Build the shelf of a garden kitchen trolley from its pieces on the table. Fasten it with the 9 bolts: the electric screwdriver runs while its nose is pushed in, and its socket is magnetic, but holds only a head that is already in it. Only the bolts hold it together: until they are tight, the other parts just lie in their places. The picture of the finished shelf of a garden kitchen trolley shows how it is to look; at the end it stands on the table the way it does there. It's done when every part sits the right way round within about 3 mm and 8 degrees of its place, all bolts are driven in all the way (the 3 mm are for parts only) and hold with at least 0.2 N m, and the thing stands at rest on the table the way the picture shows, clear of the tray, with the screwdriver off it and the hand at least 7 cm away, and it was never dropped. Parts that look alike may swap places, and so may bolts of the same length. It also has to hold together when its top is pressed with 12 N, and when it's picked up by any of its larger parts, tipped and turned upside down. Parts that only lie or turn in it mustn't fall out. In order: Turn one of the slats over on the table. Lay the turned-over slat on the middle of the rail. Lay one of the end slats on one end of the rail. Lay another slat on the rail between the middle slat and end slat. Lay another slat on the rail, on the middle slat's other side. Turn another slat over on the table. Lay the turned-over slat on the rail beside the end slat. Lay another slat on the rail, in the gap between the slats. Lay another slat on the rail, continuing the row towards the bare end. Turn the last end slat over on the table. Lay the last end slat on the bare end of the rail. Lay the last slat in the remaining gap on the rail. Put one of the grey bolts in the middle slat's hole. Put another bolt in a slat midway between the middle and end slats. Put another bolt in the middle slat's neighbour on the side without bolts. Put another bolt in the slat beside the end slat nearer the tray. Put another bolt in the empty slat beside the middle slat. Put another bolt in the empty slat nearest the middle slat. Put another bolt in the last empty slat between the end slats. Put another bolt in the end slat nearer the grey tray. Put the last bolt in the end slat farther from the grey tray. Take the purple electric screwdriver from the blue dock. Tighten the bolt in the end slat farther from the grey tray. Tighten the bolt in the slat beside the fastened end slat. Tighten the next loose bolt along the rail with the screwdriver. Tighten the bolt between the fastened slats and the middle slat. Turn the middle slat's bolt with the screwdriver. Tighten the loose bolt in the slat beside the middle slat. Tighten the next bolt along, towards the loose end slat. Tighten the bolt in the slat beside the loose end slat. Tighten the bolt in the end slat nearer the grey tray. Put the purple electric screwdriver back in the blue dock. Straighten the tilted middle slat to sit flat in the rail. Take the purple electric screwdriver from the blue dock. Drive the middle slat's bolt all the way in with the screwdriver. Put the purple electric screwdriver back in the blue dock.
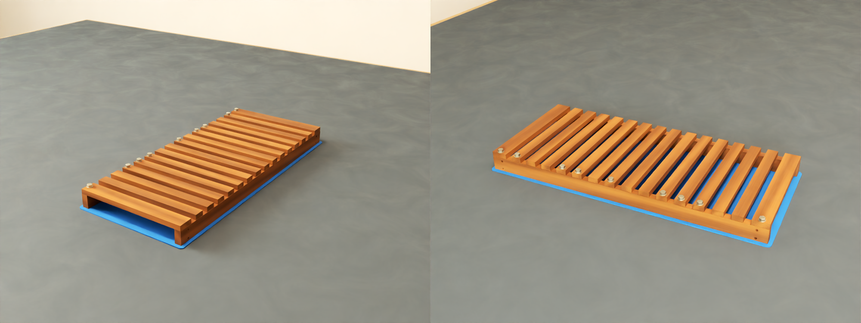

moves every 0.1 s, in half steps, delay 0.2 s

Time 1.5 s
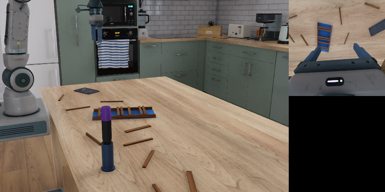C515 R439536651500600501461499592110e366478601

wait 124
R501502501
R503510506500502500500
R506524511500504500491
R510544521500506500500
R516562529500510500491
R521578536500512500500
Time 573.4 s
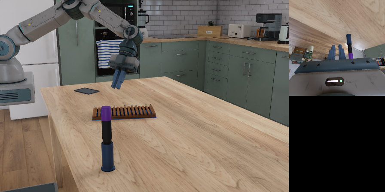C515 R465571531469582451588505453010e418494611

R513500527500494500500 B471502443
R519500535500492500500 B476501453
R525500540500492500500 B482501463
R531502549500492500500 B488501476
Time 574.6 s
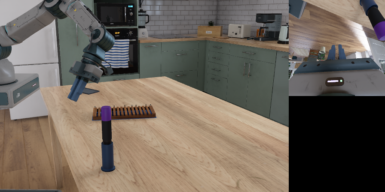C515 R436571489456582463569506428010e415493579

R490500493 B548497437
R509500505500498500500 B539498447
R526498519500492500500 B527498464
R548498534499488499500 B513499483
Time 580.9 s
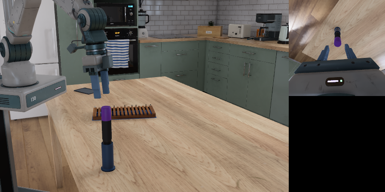C515 R469564486508600499519500598052e403474542

R516504510500460508500
R513504507500472506500
R506500503500486503500
hold
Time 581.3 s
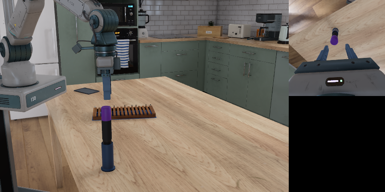C515 R472565489502600501489499599056e406478540

R500500500
R500500500500500500500
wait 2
R500500500
hold
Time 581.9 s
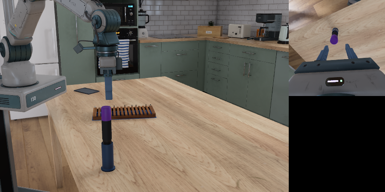C515 R472565489501600502487499599056e407478540

R500502500
R499506499
R496512496
R493520493500500500503
R490530490
R491538489500500500494
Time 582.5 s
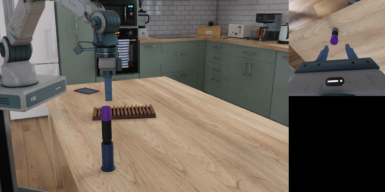C515 R471567488501600502487499599056e407479539

R494544489
R496550493500500500496
R497554497
R500558500499500501497
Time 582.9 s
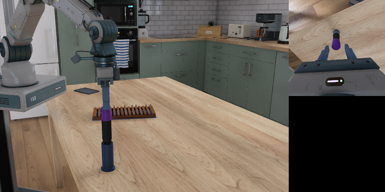C515 R470576486501600502487498599048e408482536

R501554501
R500546503
R499532499
R499520499
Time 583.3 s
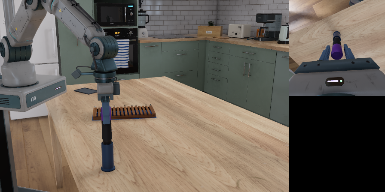C515 R470587486500600501487499599045e410487534

R500510500
R500504500
hold
R500500500500500500460
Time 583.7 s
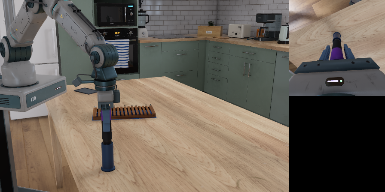C515 R470591486500600501487499599045e411488533

R500498500501500499460
R500498500500500497460
R500498500499500499490
R501500501500500500490
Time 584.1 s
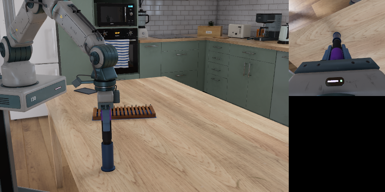C515 R469591486501600502487499599032e411488533

R500500500500500500490
hold
hold
hold
hold
